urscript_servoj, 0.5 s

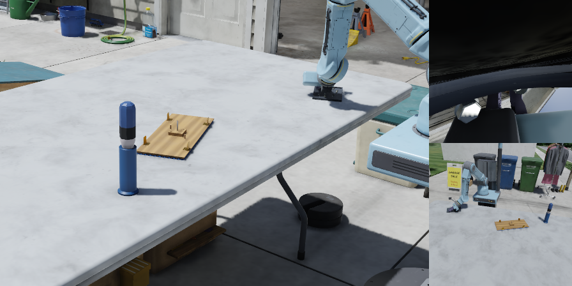R joints 5 50 -10 123 -150 52 -13, 553 -217 17, 47 -67 -57, 82 57 0, 12. Torso joints 458. Base. Camera -480 1796 680, 55 -75 -37, -79 -61 4
servoj([0.0796, 0.8755, -0.1715, 2.1520, -2.6126, 0.9136, -0.2245])
rq_move(213)
set_torso([0.458])
set_base([0.000, 0.000, 0.0000])

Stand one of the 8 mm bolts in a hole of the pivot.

servoj([0.0806, 0.8735, -0.1713, 2.1511, -2.6086, 0.9069, -0.2268])
rq_move(248)
